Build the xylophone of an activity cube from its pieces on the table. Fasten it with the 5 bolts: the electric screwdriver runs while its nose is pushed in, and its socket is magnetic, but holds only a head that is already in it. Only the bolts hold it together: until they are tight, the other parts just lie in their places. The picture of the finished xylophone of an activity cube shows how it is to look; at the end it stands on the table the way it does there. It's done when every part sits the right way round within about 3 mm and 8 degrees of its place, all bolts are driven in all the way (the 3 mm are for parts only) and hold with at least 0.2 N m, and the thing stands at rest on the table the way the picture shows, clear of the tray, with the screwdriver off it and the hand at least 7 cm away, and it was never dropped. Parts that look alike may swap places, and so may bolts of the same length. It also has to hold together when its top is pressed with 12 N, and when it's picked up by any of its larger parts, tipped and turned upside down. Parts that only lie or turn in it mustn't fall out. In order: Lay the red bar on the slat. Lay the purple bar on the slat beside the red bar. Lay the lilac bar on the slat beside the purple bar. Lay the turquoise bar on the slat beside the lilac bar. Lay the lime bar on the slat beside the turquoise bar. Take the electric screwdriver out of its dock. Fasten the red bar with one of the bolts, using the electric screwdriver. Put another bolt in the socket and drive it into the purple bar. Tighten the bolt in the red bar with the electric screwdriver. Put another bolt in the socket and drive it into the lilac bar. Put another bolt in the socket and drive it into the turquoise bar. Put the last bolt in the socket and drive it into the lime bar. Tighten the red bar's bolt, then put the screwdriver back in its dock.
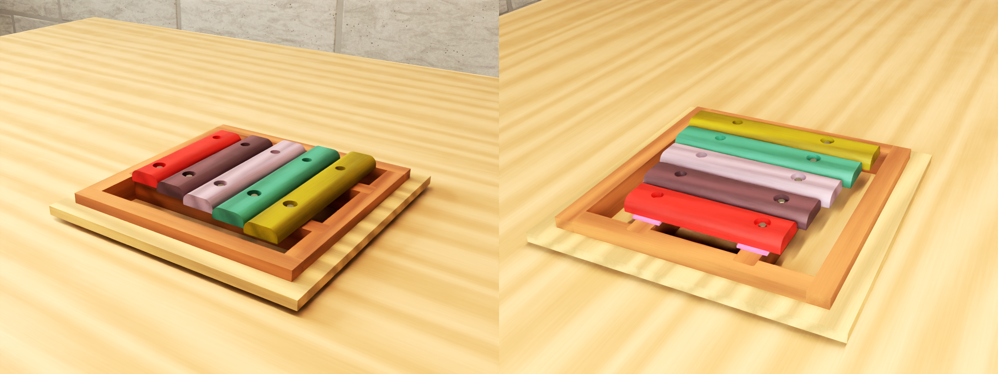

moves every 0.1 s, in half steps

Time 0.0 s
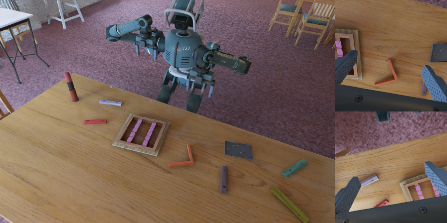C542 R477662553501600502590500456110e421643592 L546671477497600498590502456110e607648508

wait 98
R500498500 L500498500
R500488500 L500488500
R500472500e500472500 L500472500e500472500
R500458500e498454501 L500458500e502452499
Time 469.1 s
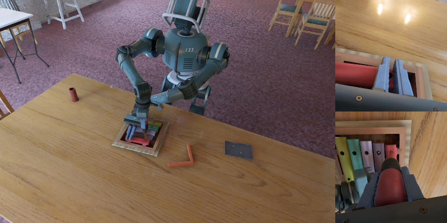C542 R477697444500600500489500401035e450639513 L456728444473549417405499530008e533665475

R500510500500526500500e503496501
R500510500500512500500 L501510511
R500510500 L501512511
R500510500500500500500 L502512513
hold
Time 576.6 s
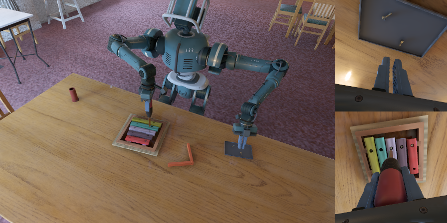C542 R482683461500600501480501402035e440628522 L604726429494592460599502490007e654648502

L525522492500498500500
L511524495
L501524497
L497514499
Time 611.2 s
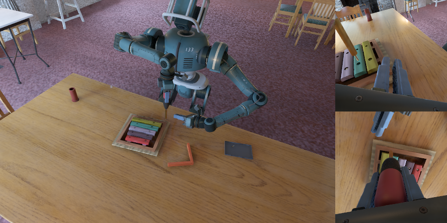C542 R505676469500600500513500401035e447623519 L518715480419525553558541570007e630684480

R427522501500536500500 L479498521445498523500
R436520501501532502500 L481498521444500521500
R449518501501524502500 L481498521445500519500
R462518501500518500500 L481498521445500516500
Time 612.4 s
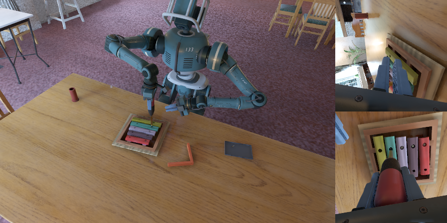C542 R484688470500600501480501402035e435629525 L505714495410541515534587463007e629686481

L479496515440508501500
L478496513439510499500
L478496513440510496500
L479498515442510495500
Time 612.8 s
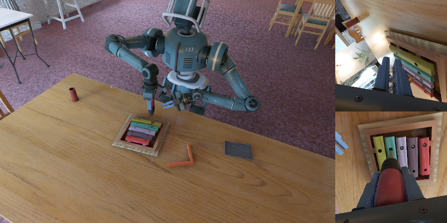C542 R484688469500600501480501402035e436629525 L500713499411545502530562428007e623695482

L478496513441512494500
L477494512442512491500
L474494511443512488500
L474496511445512487500
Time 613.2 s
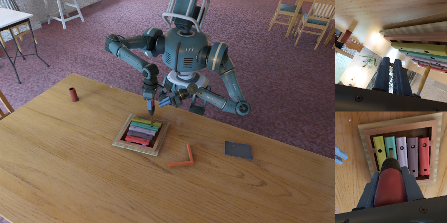C542 R484688469500600501480501402035e436629525 L495713501413549489525524406007e611702480

L473494509444514486500
L472494507445514483500
L474494506445514480500
L472496507445514480500e416492475
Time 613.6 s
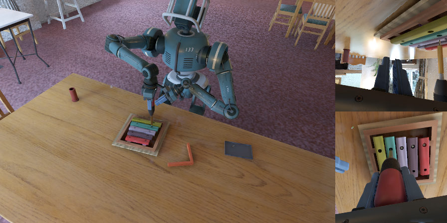C542 R484688469500600501480501402035e436629525 L490712503418552477515481403007e595704477

L471494505446514478500
L472494503447516475500
L473494500451516473500
L471496496451516473500
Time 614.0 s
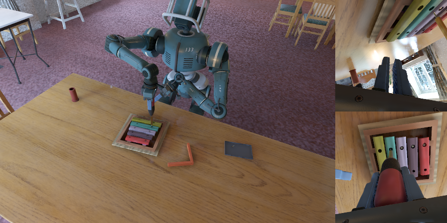C542 R484688469500600501480501402035e436629525 L484712503424555465498444417007e577700472

L472498494452516470500
L473500491451514469500
L474502488453514468500e430456490
Re501494502 L475504486456516466500e433440487
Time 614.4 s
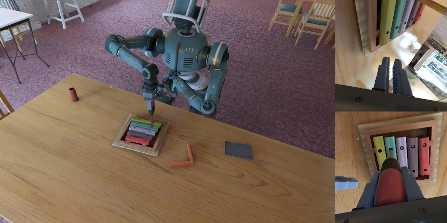C542 R484688469500600501480501402035e436629525 L478712500432556453474421444007e561692470

L476506483457516463500
L477508480457516463500
L479510479458516461500
L482510478460514460500
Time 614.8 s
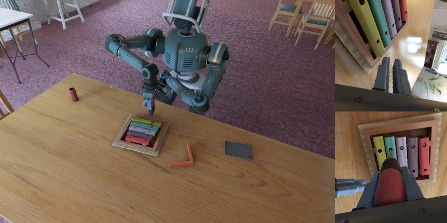C542 R484688469500600501480501402035e436628525 L474713496441557442446419475007e549681469

L485512479462514459500
L487514478462514456500e460456509
L487514475463516453500
L487514475464514455500
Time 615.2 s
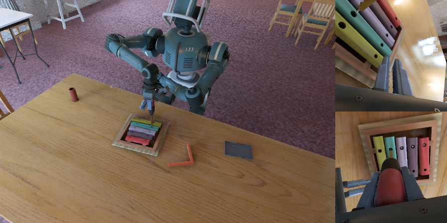C542 R484688469500600501480501402035e436628525 L471715491452556433424434500007e541672471

L490516476466514454500
L490514476469514451500
L488514472471514450500
L487518469473512451500
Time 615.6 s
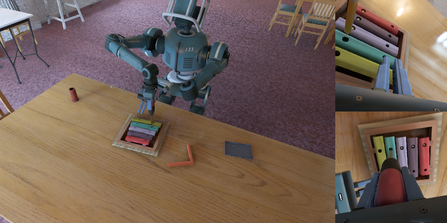C542 R484688469500600501480501402035e436628525 L468718484465553423407472523007e533666475

L487524464479510457500e481496516
L488526462485506470500
L489526465491504482500
L493520472496502493500
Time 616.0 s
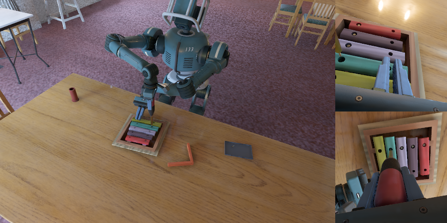C542 R484688469500600501480501402035e436628525 L466722477473551418405498530007e531666477

L495512485
L498506492
hold
L500500500
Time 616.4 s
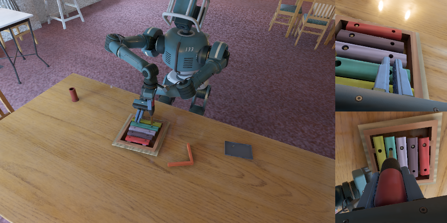C542 R484688469500600501480501402035e436628525 L465725474474551418405499530007e531666477

hold
hold
hold
hold
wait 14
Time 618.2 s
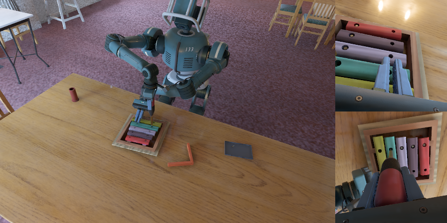C542 R484688469500600501480501402035e436628525 L465725474474551418405499530007e531666477

hold
hold
hold
hold
hold
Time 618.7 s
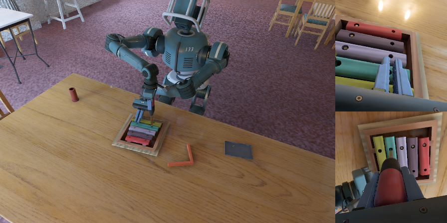C542 R484688469500600501480501402035e436628525 L465725474474551418405499530007e531666477

hold
hold
hold
hold
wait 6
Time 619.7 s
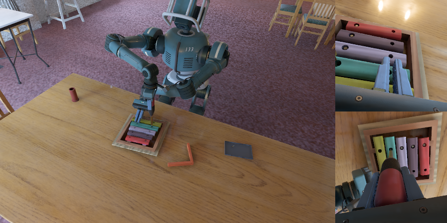C542 R484688469500600501480501402035e436628525 L465725474474551418405499530007e531666477

hold
hold
hold
hold
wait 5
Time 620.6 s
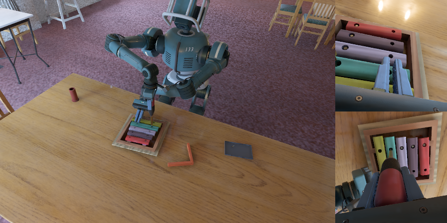C542 R484688469500600501480501402035e436628525 L465725474474551418405499530007e531666477

hold
hold
hold
hold
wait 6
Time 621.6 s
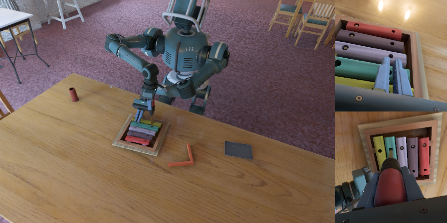C542 R484688469500600501480501402035e436628525 L465725474474551418405499530007e531666477

hold
hold
hold
hold
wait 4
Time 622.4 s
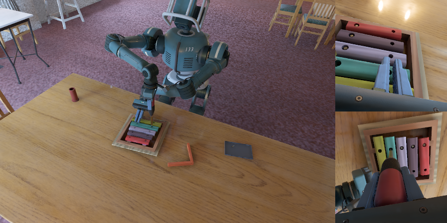C542 R484688469500600501480501402035e436628525 L465725474474551418405499530007e531666477

hold
hold
hold
hold
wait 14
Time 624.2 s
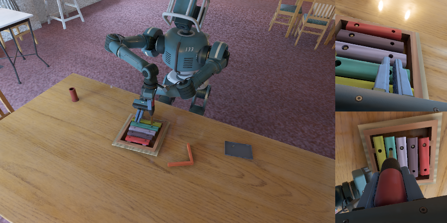C542 R484688469500600501480501402035e436628525 L465725474474551418405499530007e531666477

hold
hold
hold
hold
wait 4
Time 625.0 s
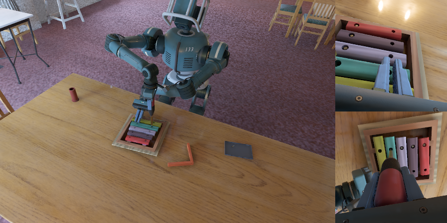C542 R484688469500600501480501402035e436628525 L465725474474551418405499530007e531666477

hold
hold
hold
hold
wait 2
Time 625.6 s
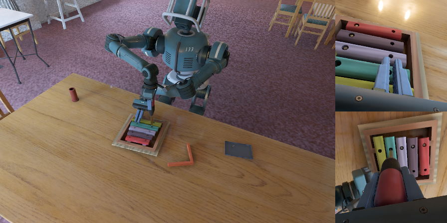C542 R484688469500600501480501402035e436628525 L465725474474551418405499530007e531666477

hold
hold
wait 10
R500500500 L500502500
R501506502 L499508503
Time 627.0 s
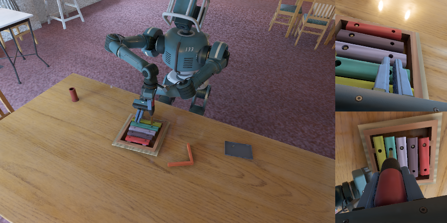C542 R484688469500600501480501402035e436628525 L465725474474551418405499530007e531666477

R501512502 L499514503
R500512500 L499512503
R500510500 L499508503
R500506500 L499506503
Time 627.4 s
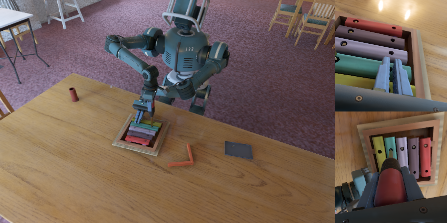C542 R484691470500600501480501402035e435629524 L465727475474551418405499530007e530668478

R500504500 L499506503
hold
R500500500
hold
R503500501
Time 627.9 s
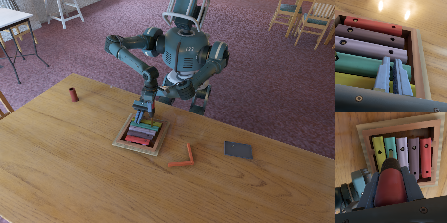C542 R484692470500600501480501402035e435630524 L464728475473550418405499530007e530668478

R501500502
R497500504
R496498502
R499498498
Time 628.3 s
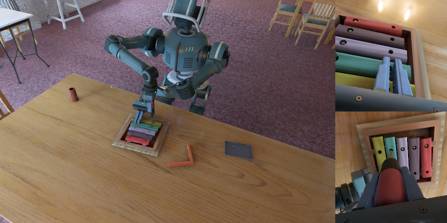C542 R484693470500600501480501402035e435630525 L464728475473550418405499530007e530668478

R503498496
R504498500
R502496504
R499496503
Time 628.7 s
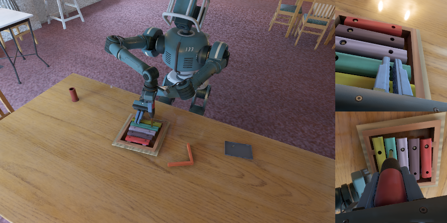C542 R485693470500600501480501402035e436630524 L464728475473550418405499530007e530668478

R498498501
hold
hold
hold
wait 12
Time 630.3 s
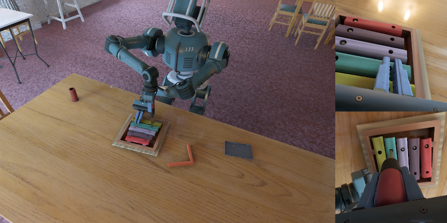C542 R484693470500600501480501402035e435630524 L464728475473550418405499530007e530668478

hold
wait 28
R500500500
R500502500 L502506499
R500504500
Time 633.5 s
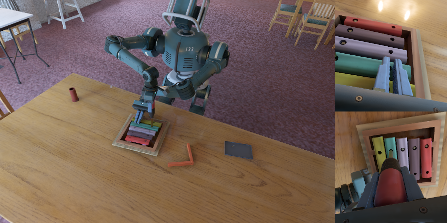C542 R484693470500600501480501402035e435630524 L464728475473550418405499530007e530668478

R500504500
R500506500
R498506501
R498504501
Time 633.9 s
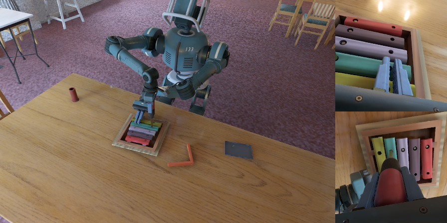C542 R484694470500600501480501402035e435631524 L464728475473550418405499530007e530668478

R500506500
R500508500
R500512500
R498514501
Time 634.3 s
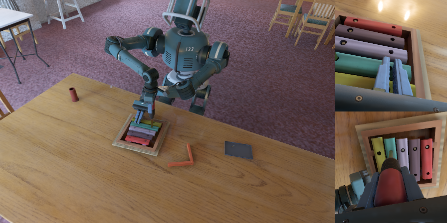C542 R485695470500600500480500402035e435631524 L464728475473550418405499530007e530668478

R500512500
hold
hold
hold
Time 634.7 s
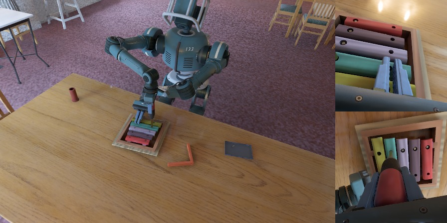C542 R485695470500600501480500402035e435631524 L464728475473550418405499530007e530668478

hold
hold
hold
hold
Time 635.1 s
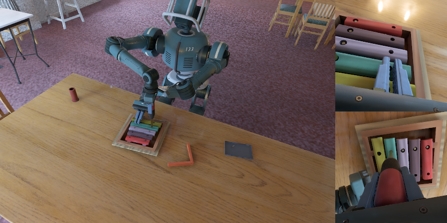C542 R485695470500600501480500402035e435631524 L464728475473550418405499530007e530668478

R498510501
hold
hold
hold
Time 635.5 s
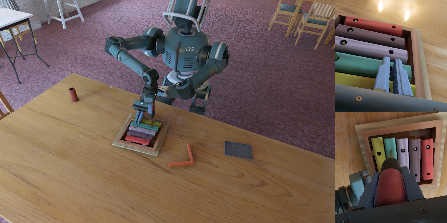C542 R484696470500600500480500402035e435632524 L464728475473550418405499530007e530668478

hold
hold
R500510500
hold
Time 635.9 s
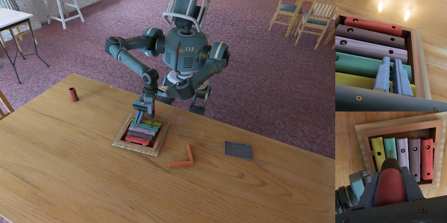C542 R484696470500600500480500402035e435632524 L464728475473550418405499530007e530668478

hold
R498510501
hold
R498512501
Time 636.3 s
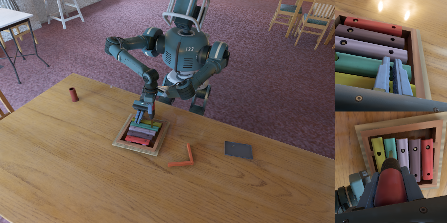C542 R484696470500600500480500402035e435632524 L464728475473550418405499530007e530668478

hold
hold
hold
R500510500
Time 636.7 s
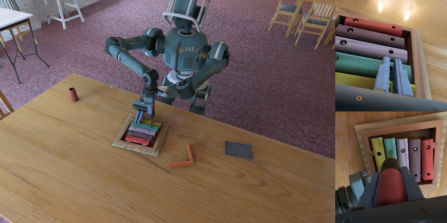C542 R484696470500600500480500402035e435632524 L464728475473550418405499530007e530668478

hold
R500512500
hold
hold
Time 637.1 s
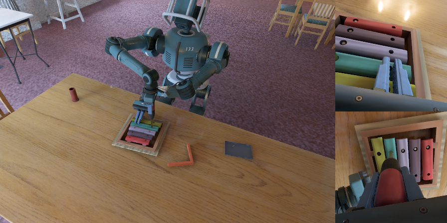C542 R485696470500600501480501402035e435632524 L464728475473550418405499530007e530668478

hold
hold
hold
hold
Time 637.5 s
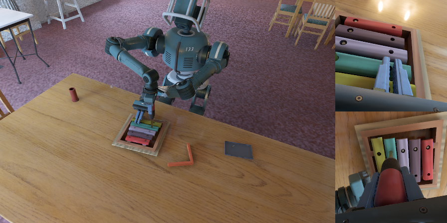C542 R485696470500600501480501402035e435632524 L464728475473550418405499530007e530668478

hold
R498510501
hold
hold
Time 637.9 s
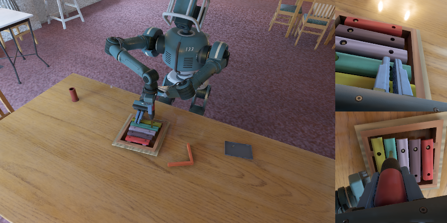C542 R484696470500600500480500402035e435632524 L465728475473550418405499530007e530668478

hold
hold
R500510500
hold
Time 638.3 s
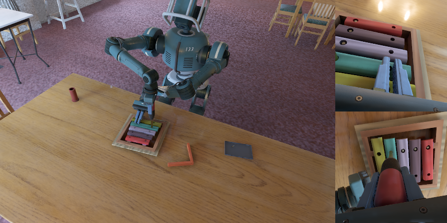C542 R485696470500600501480500402035e435632524 L464728475473550418405499530007e530668478

hold
R498510501
R498512501
hold
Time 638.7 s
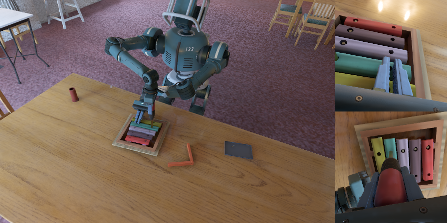C542 R484697470500600500480500402035e435632524 L464728475473550418405499530007e530668478

hold
hold
hold
hold
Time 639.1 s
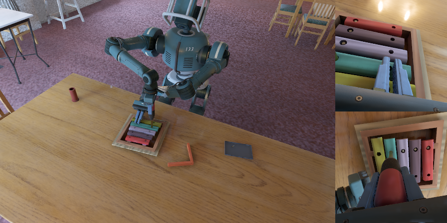C542 R484697470500600500481500402035e435632524 L464728475473550418405499530007e530668478

R500512500
hold
hold
hold
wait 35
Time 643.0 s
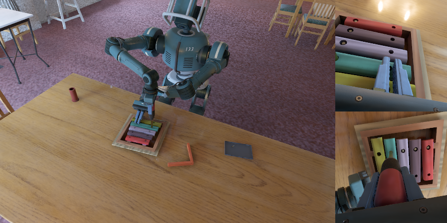C542 R485697470500600501480500402035e435632524 L465728475473550418405499530007e530668478

hold
hold
hold
hold
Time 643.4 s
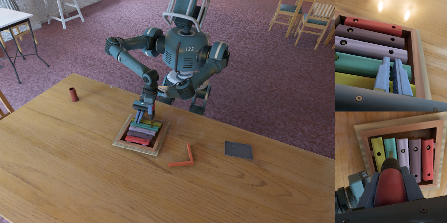C542 R485697470500600501480500402035e435632524 L465728475473550418405499530007e530668478

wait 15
R499508503
R498504501
R498500501
R500498500
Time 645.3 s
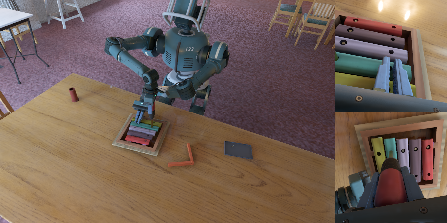C542 R484696470500600500480500402035e435632524 L465728475473550418405499530007e530668478

R500496500
R500494500
R500486500
R501478502
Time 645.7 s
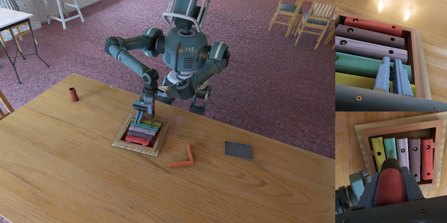C542 R484695470500600501480501402035e435631524 L464728475473550418405499530007e530668478

R501466502 L500500500
R500460500 L503492501502500499504
R499458498 L504482509
R498462501 L510476520
